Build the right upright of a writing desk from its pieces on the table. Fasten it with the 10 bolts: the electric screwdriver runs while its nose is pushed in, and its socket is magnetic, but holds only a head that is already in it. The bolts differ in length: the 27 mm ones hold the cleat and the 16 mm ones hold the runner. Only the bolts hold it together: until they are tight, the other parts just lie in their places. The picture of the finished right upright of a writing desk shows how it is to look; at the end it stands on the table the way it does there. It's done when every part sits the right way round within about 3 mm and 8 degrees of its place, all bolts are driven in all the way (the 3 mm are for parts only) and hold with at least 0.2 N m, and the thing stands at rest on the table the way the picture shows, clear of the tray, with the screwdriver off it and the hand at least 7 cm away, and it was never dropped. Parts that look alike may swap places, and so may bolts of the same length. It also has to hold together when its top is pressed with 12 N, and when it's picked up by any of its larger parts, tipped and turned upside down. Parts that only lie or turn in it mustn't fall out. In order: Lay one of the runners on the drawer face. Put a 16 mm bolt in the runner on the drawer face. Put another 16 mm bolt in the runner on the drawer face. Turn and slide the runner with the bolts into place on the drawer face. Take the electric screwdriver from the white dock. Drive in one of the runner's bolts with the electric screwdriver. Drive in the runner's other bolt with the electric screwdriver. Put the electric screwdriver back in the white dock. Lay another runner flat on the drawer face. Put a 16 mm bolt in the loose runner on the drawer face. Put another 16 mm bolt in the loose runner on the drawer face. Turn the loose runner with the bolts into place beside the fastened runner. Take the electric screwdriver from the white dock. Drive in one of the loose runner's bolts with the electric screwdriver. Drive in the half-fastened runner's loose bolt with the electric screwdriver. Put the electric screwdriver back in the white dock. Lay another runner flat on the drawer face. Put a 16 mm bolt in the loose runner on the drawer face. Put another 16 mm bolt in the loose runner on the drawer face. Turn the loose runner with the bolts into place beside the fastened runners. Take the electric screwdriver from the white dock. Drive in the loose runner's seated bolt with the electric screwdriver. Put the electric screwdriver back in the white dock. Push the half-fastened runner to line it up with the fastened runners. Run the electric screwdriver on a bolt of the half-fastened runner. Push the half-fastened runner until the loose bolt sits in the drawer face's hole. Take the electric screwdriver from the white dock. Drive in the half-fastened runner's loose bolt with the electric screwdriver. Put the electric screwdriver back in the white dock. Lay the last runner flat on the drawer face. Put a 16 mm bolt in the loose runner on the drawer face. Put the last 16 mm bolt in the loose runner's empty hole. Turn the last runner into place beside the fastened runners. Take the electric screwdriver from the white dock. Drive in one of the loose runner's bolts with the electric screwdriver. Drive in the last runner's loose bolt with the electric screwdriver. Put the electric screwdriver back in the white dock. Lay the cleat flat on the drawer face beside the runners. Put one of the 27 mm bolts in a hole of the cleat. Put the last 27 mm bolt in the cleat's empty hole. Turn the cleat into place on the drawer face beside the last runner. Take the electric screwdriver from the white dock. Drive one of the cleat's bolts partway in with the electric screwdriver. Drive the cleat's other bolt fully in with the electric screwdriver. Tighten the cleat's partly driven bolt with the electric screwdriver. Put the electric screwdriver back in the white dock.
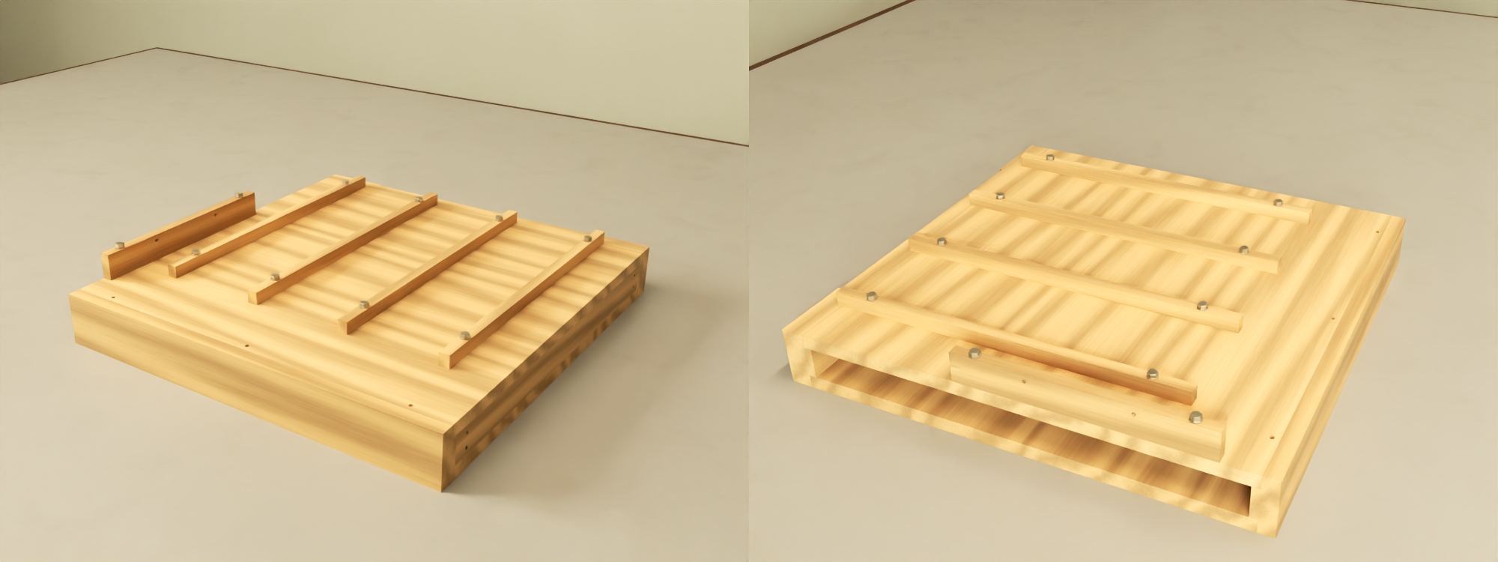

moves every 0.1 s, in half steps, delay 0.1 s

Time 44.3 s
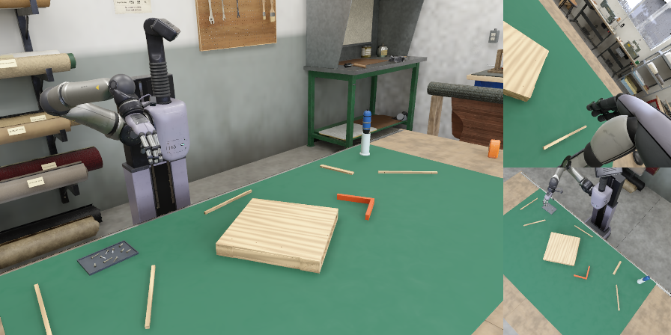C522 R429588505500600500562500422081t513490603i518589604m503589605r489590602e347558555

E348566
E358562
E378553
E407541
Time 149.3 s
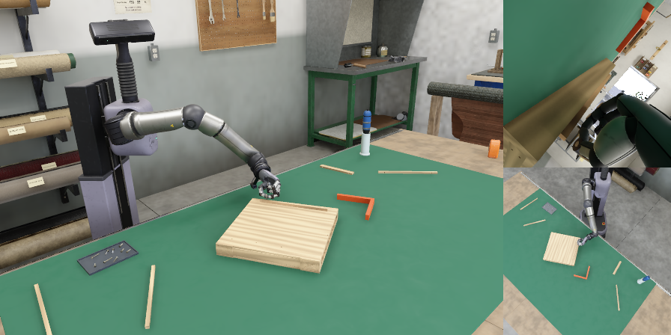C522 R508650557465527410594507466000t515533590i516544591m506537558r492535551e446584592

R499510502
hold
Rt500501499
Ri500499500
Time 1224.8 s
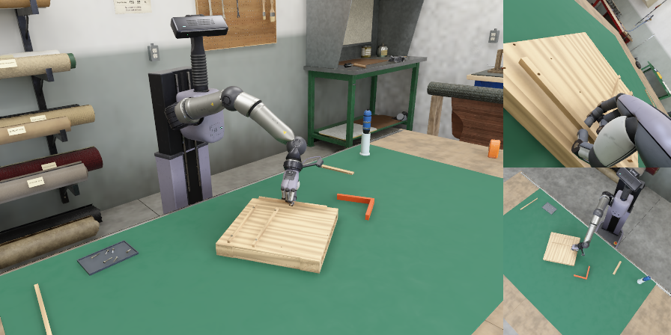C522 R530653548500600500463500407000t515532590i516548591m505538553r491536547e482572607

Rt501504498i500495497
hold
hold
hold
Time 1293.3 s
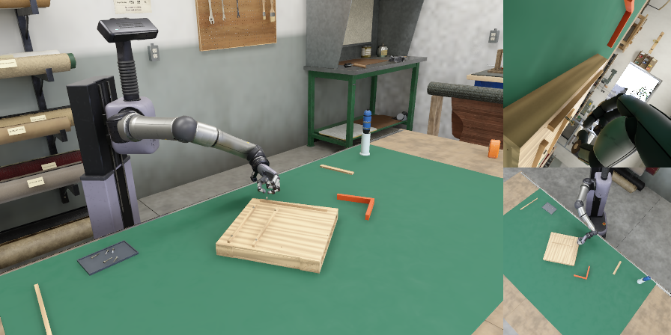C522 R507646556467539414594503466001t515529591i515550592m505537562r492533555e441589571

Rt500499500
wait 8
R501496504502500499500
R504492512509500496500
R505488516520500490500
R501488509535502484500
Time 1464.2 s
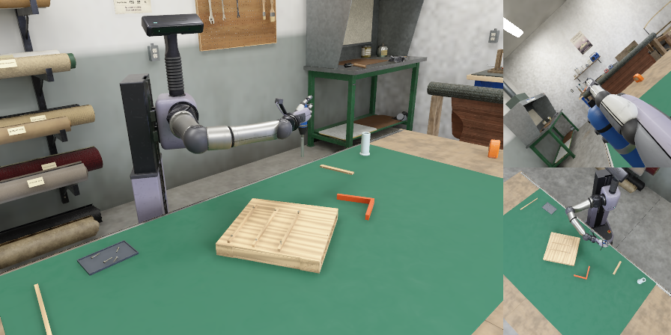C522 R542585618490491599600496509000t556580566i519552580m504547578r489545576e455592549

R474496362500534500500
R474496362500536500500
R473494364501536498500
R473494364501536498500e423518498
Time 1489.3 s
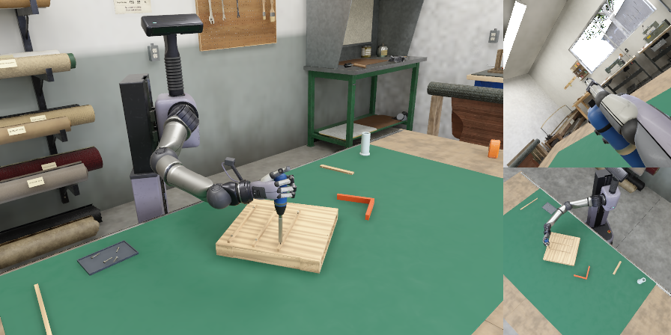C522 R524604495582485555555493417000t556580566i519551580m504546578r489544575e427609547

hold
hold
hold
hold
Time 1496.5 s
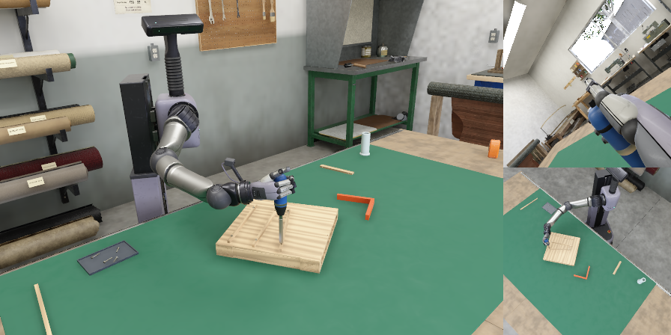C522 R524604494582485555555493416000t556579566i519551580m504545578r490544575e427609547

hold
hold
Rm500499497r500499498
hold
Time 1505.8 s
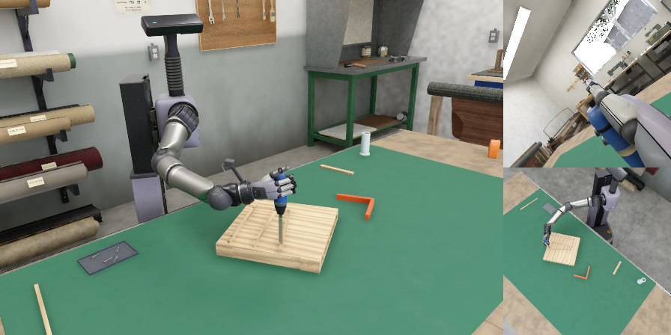C522 R524603495582483555554490417000t556579566i519551580m504544577r490541574e428610547

hold
Rm500499497
R502496505
R501496507
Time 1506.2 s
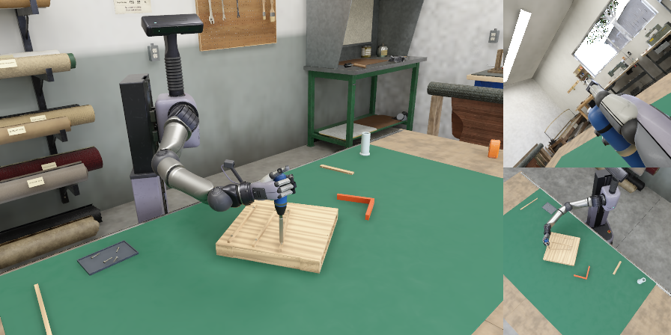C522 R524603495581482555554490417000t556579566i519550579m504544577r490541574e428610547

R498498508
R497498505m500499497r500499498
R496498503
R496498500
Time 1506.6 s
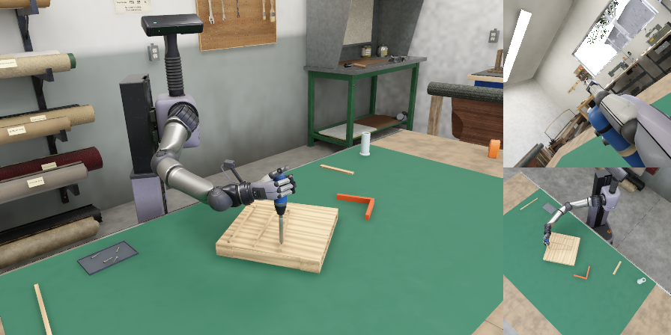C522 R524603495581482555554489417000t556579566i519550579m504544577r490541574e427611547

hold
R498498499
R501500498
R504500497
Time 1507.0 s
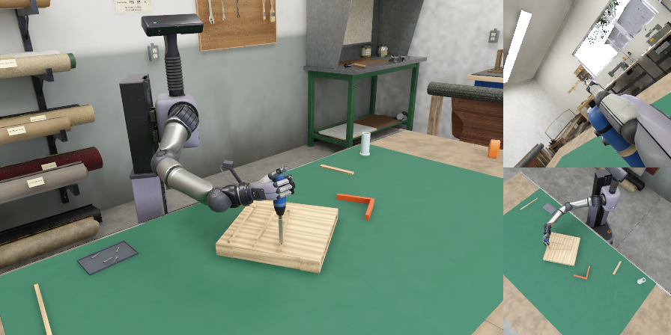C522 R523603495581481555554489417000t556579566i519550579m504544577r490541574e427611547

R504500500
R506500501
R505500503
R504498505
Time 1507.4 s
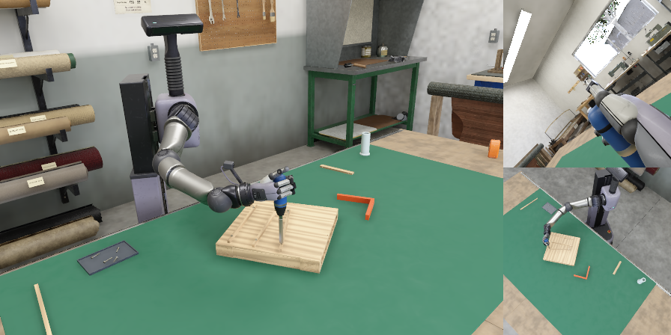C522 R524603494581481555554489417000t556579566i519550579m504544577r490541574e429610547

R501498507
hold
R499498506
R498498503
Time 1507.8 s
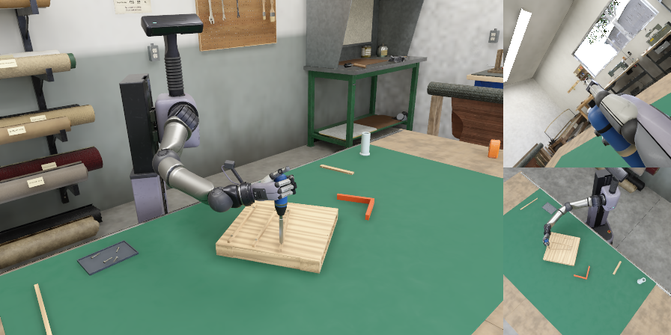C522 R524603495581482555554489417000t556579566i519550579m504544577r490541574e428610547

R498496503
hold
R499496502
hold
hold
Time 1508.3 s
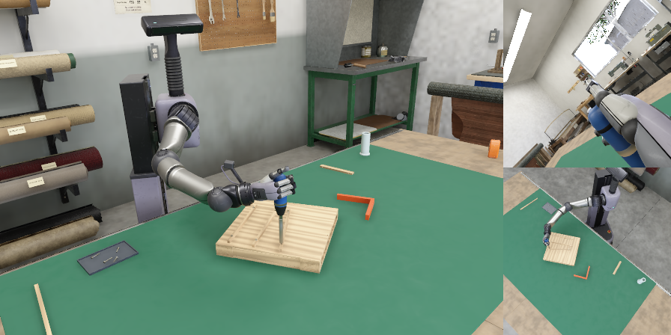C522 R524603495581482555554489417000t556579566i519550579m504544577r490541574e428611547

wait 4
R500498504
R500500504m500499497
R500504504
hold
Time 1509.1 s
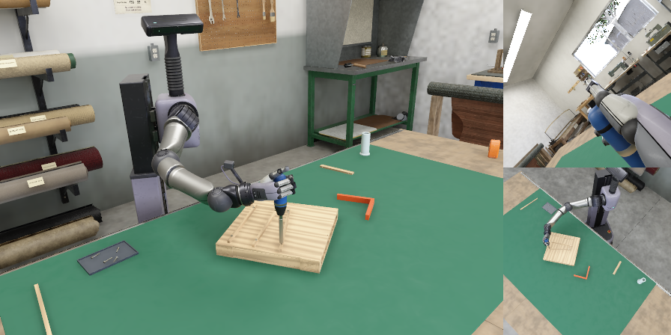C522 R524603495581482555554489417000t556579566i519550579m504543577r490541574e428611547

hold
hold
R500502500
R500502500
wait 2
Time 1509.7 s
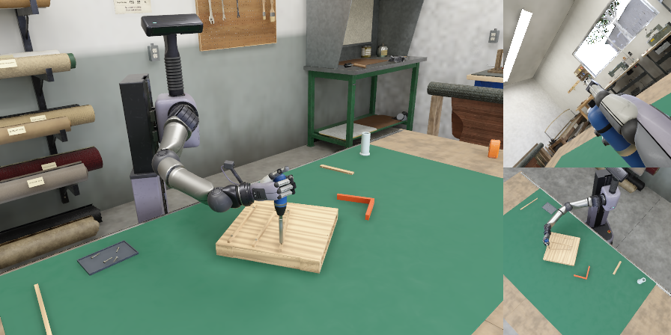C522 R524604495581482555554489417000t557579566i519550579m504543577r490541574e428611547

hold
hold
R499504502
R499506502
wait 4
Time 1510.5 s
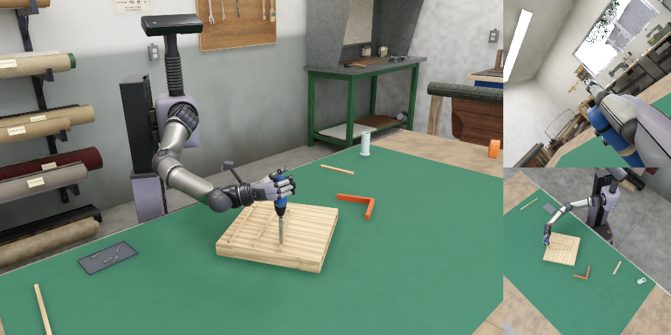C522 R524604495581482555554489417000t557579566i519550579m504543577r490541574e428611547

hold
hold
hold
hold
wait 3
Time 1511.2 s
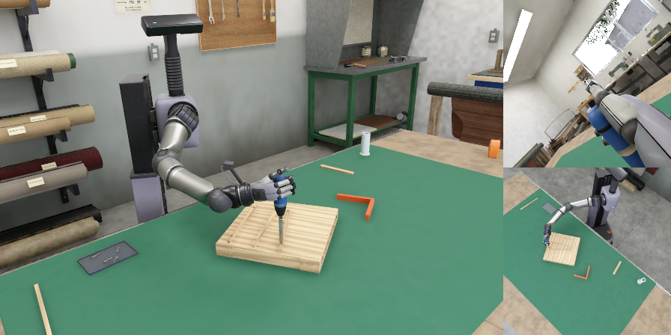C522 R524604495581482555554489417000t557579566i519550579m504543577r490541574e428611547

hold
hold
hold
hold
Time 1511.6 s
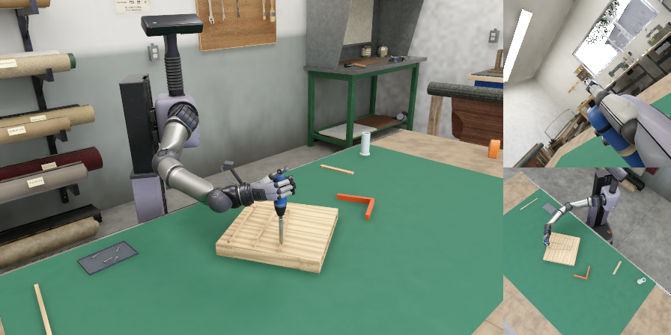C522 R524604495581482555554489417000t557579566i519550579m504543577r490541574e428611547

hold
hold
hold
hold
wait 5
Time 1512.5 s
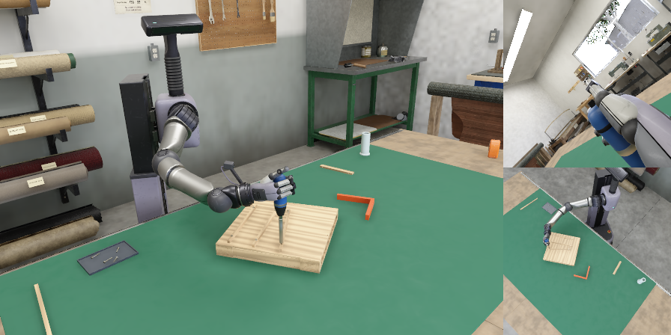C522 R524604495581482555554489417000t557579566i519550579m504543577r490541574e428611547

hold
R502506501
hold
hold
R500506500
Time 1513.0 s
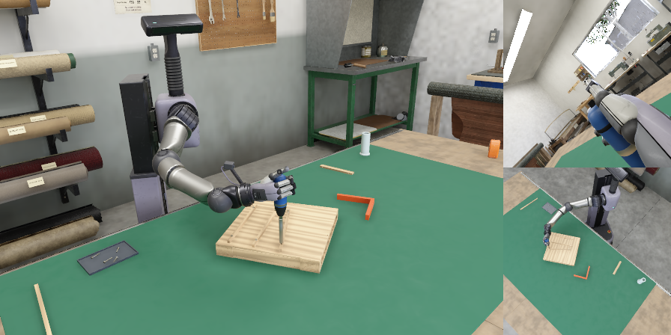C522 R524604495581482555554489417000t557579566i519550579m504543577r490541574e428611547

hold
hold
hold
hold
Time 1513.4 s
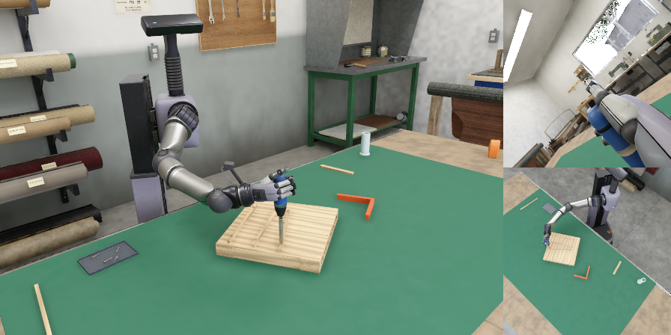C522 R524604495581482555554489417000t557579566i519550579m504543577r490541574e429611547

hold
hold
hold
hold
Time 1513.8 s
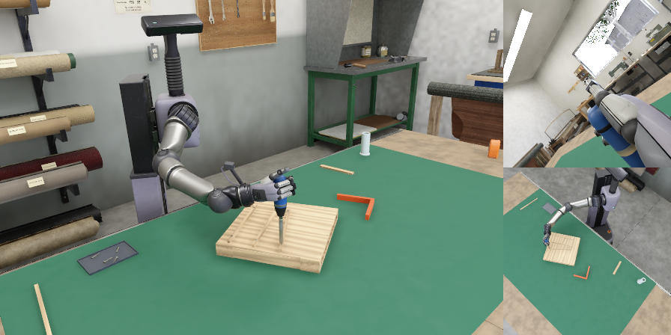C522 R524604495581482555554489417000t557579566i519550579m504543577r490541574e429611547

hold
hold
hold
hold
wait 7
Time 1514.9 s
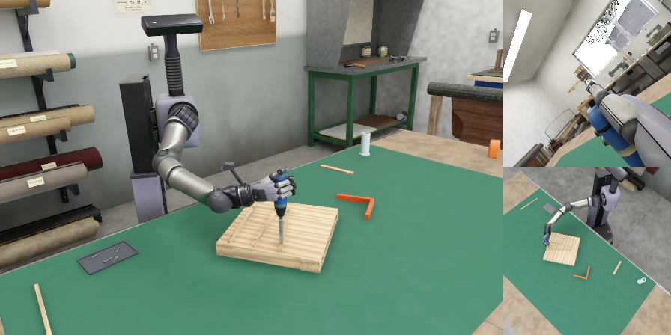C522 R524604495581482555554489417000t557579566i519550579m504543577r490541574e428611547

hold
hold
hold
hold
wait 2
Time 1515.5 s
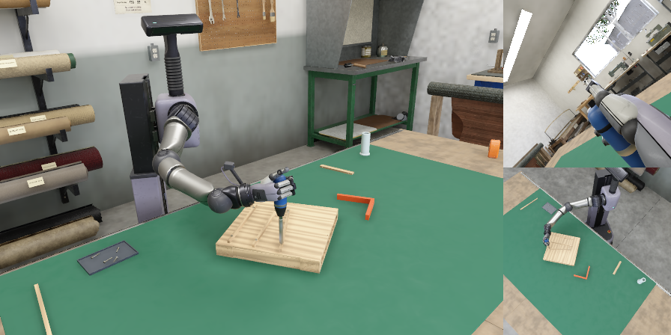C522 R524604495581482555554489417000t557579566i519550579m504543577r490541574e428611547

hold
Ri500497497r500499497
Ri499497496m500498496
Ri499496495m500498495r500498496
Rm500498495
Ri500497496m500498495r500498496
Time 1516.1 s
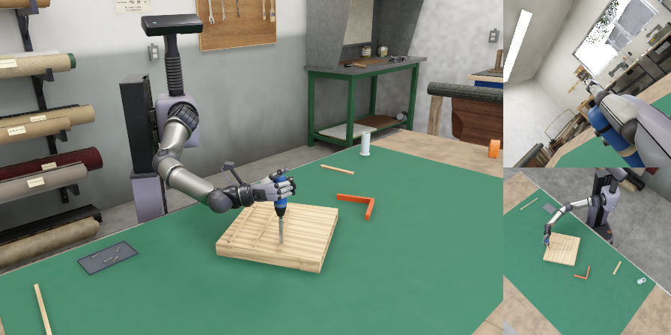C522 R524604495581482555554489417000t557579566i518549579m504543576r490540574e429611547

Ri501497496m500498495r500498496
hold
Ri501497496m500498494r500498496
Ri500497496
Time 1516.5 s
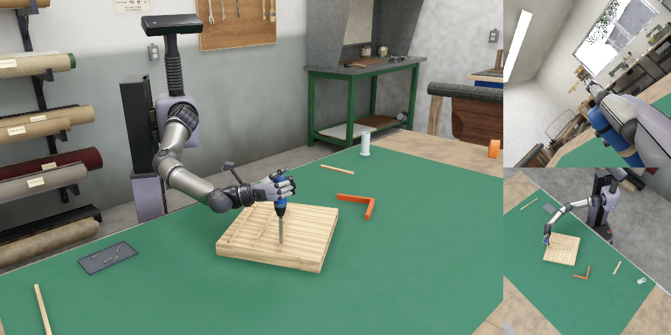C522 R524604495581482555554489417000t557579566i519548578m504542576r490539573e429611547

Rr500498496
R499506502i500497496m500498494
R499508502r500498496
Ri500497496
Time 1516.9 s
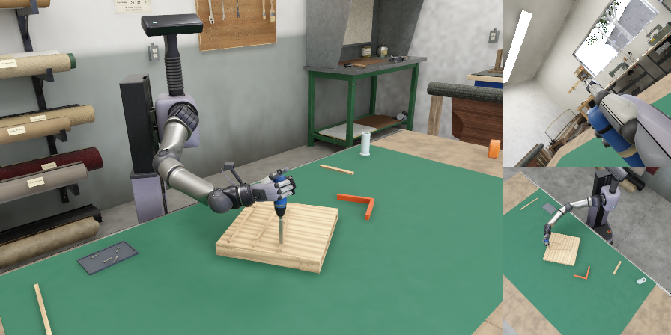C522 R524604495581481555554489417000t557579566i519547578m504541575r490538573e429611547

Ri499497496m500498494
Rr500498496
hold
Ri499497496m500498494
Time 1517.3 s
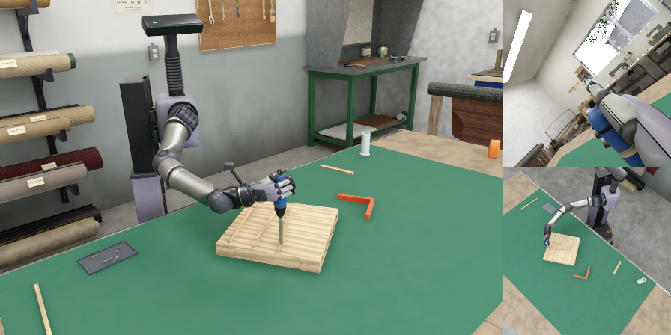C522 R524604495581481555554489417000t558579566i519547578m504540575r490537572e429611547

Rr500498495
Ri500497495
hold
hold
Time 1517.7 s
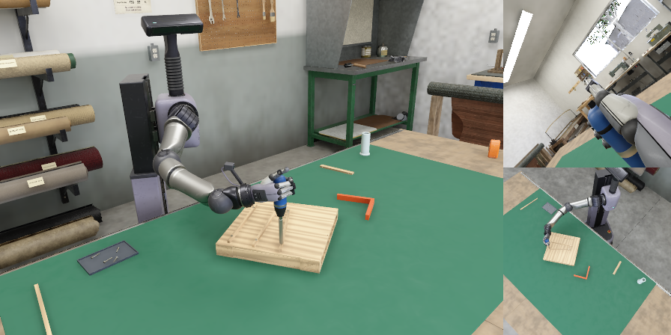C522 R524604495581481555554489417000t558579566i518546578m504539575r490537572e429611547

R498506499i500497495
R498508499
hold
Rm500498494
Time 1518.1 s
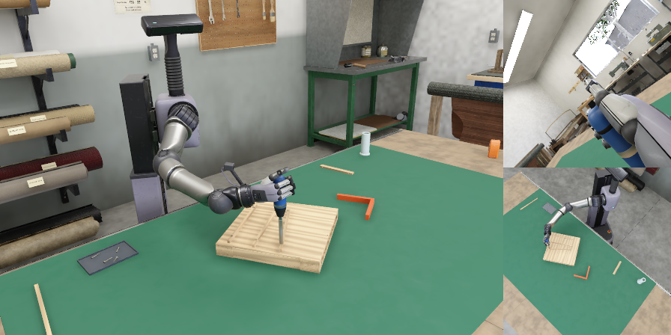C522 R524605495581481555554489417000t558579566i519546578m504539575r490537572e429611547

hold
Rr500498495
Rm500498493
hold
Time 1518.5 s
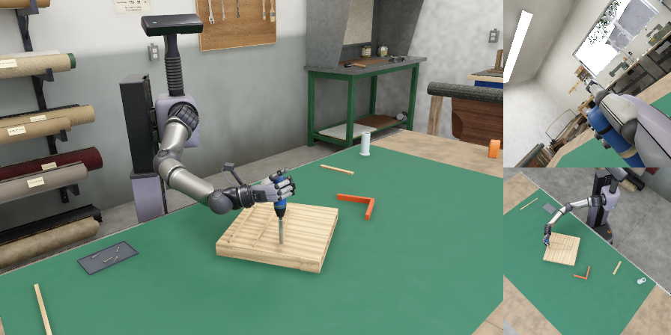C522 R524605495581481555554489417000t558579566i519545578m504539575r490536572e429611547

Ri499497495
hold
hold
R497508501
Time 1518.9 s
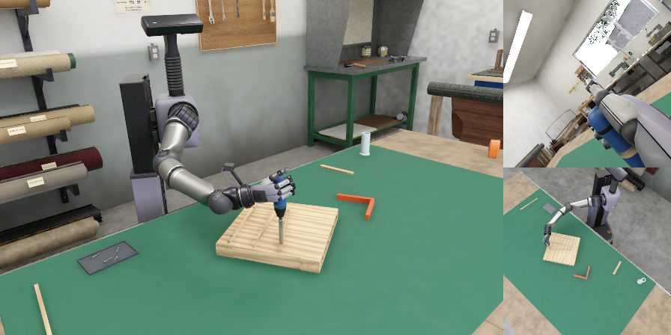C522 R524605495581481555554489417000t558579566i519545578m504538575r490536572e429611547

Ri499497495
hold
hold
hold
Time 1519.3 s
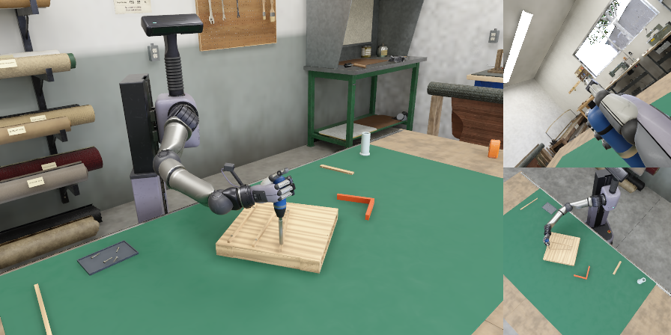C522 R524605495581481555554489417000t558579566i519545578m504538575r490536572e429611547

hold
Ri500497494m500499493r500499495
Rm500498492r500498494
hold
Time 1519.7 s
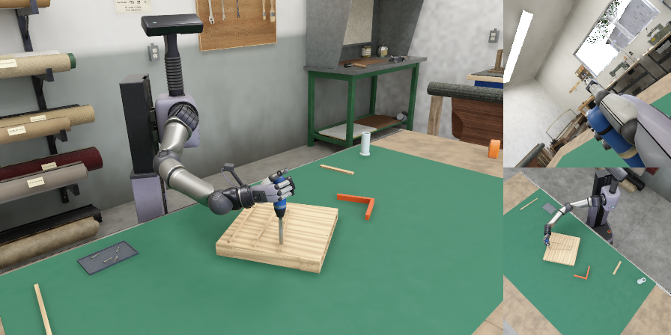C522 R524605495581481556555488417000t558579566i518544578m504537575r491535572e429611547

R500504500
R499494497i500497494m500499492r500499494
R499484497r500499494e500480500
R498476499
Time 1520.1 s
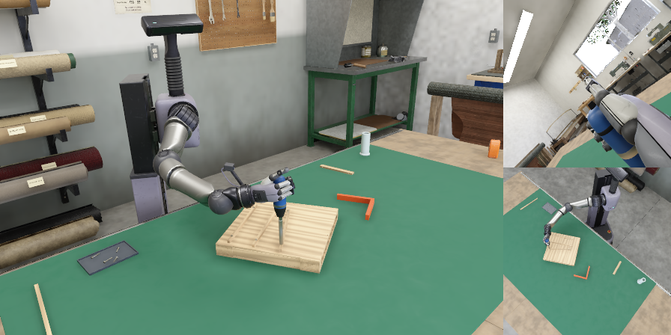C522 R524604495581481556555489417000t558579566i518542578m504535574r491533571e429611547

hold
R497482505499500502500m500499492
Rr500499494
Rm500499492
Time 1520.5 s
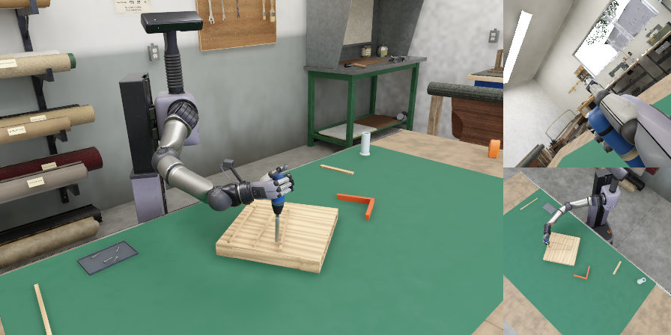C522 R523602495581481555554489417000t558579566i518542577m504535573r491532569e428609547

Ri500497494
Rr500499494
hold
Ri500497494
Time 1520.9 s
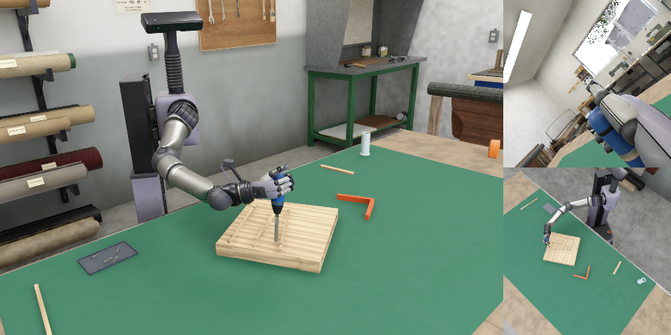C522 R524602495581481555554489417000t557579566i518541577m504534572r491531569e428609547

Ri500498494
Ri500498495
hold
Rm500500494
Rr500500496
hold
hold
Ri500499496
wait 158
E505501
E523504
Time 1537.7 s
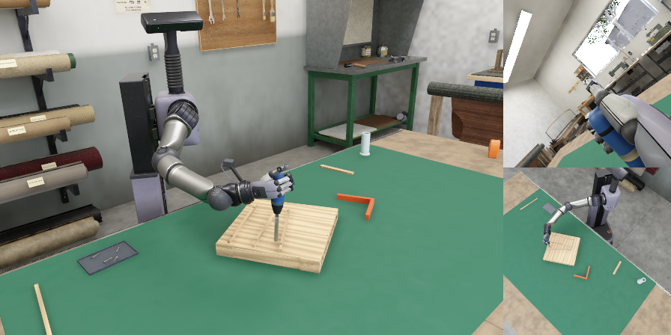C522 R524602495581481555554489417000t557579566i518541577m504533572r491530568e428609547

E552509
E585515
E615520
E636524
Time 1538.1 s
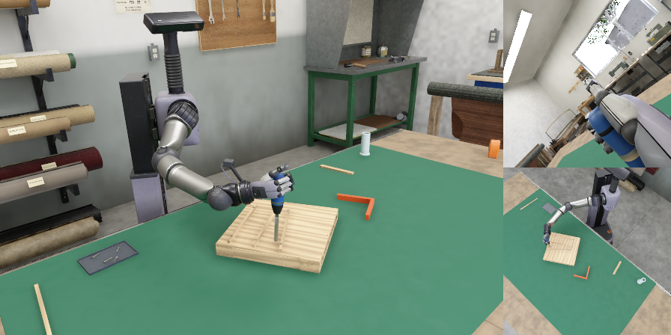C522 R524602495581481555554489417000t557579566i518541577m504533572r491530568e428609547

E645525
E641525
E625522
E598517
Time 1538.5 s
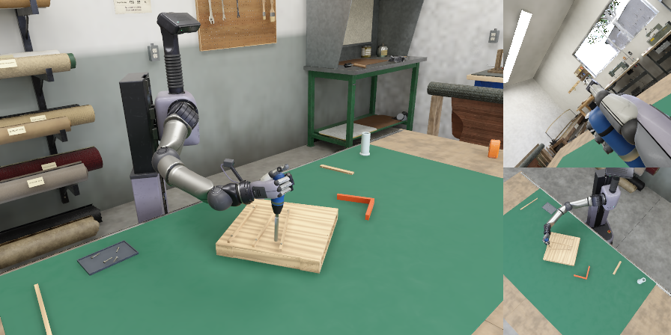C522 R524602495581481555554489417000t557579566i518541577m504533572r491530568e428609547

E563511
hold
hold
hold
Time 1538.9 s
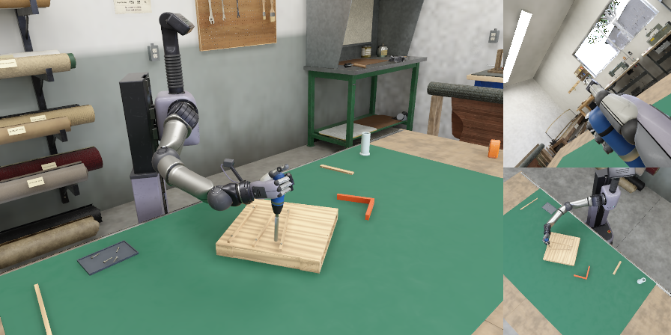C522 R524602495581481555554489417000t557579566i518541577m504533572r491530568e428609547

hold
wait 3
R500492502
R500478502
R500458502
